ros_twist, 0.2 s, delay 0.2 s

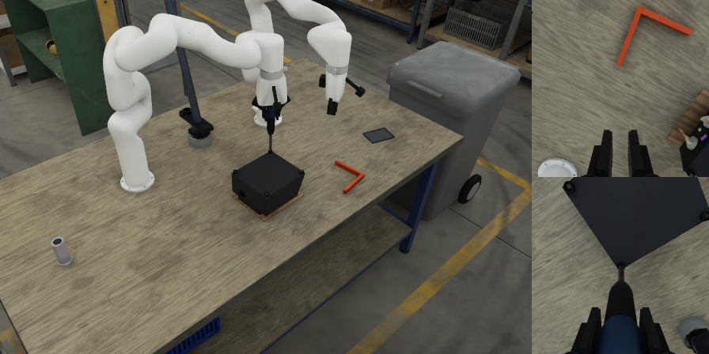R 357 79 288, -1 2 -100, -50 -87 -2, 34. L 440 308 259, 2 -1 -100, 49 -87 1, 14. Camera 1377 -847 1172, -57 50 -65, 66 75 1

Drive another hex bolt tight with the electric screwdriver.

right_twist: {linear: {x: 0.002, y: -0.002, z: 0.000}, angular: {x: 0.00, y: 0.00, z: 0.00}}
right_gripper: {position: 0.000}
left_twist: {linear: {x: 0.000, y: 0.000, z: 0.000}, angular: {x: 0.00, y: 0.00, z: 0.00}}
left_gripper: {position: 0.014}
